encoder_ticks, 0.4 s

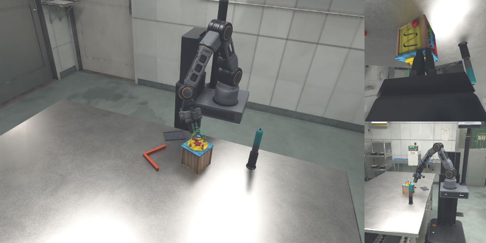R joints 111 24 120 47 38 -113, -12 -415 139, 36 -28 -89, 60 80 -1, 6. Torso joints 480. Base. Camera 270 -1441 872, -27 80 -54, 94 35 5
3310,2317,3414,2578,2475,767,6,480,0,0,2048

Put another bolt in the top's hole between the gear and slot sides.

3304,2337,3416,2602,2458,744,0,480,0,0,2048
